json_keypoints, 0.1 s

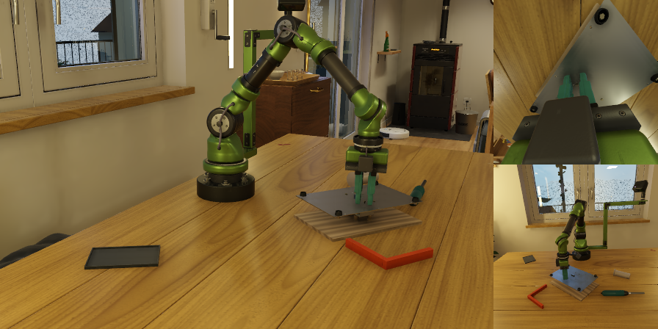R 429 -86 836, 0 0 -100, -99 -17 0, 17. Camera 716 -1305 1244, -43 87 -26, 90 45 1
{"arm": {"points": [429.2, -86.6, 956.2, 447.4, -83.1, 836.2, 410.4, -89.5, 836.3]}}

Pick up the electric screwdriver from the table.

{"arm": {"points": [430.1, -86.1, 959.2, 448.3, -82.7, 839.2, 411.3, -89.1, 839.3]}}
